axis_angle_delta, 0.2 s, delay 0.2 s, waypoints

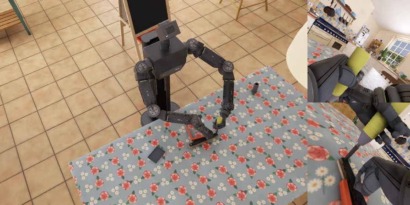R 600 32 798, 12 7 -99, 86 49 14, 0, tips 14 34 90, 16 42 91, 5 38 53, -9 36 47, -19 35 43. L 602 58 933, -8 -98 -15, -99 10 -12, 0, tips 14 -39 99, 18 -43 105, 5 -35 101, -10 -38 103, -23 -42 92. Base. Camera 1294 -691 2513, -55 25 -80, 49 87 -6

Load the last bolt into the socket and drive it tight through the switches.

right position: 0.1 0.0 -0.1; gripper: 0.0; thumb: 0.1 0.5 -0.2; index: 0.1 -0.4 -0.2; ring: 0.0 0.0 0.0; little: 0.0 0.0 0.0
left position: 0.0 0.0 -0.3; rotation: -0.81 0.36 0.47 0.1; thumb: 0.4 -2.4 -1.5; index: -0.2 2.3 -1.3; middle: -0.1 0.3 -0.2; ring: 0.0 0.0 0.0; little: 0.2 0.2 -0.1
base: 0.0 0.0 0.0
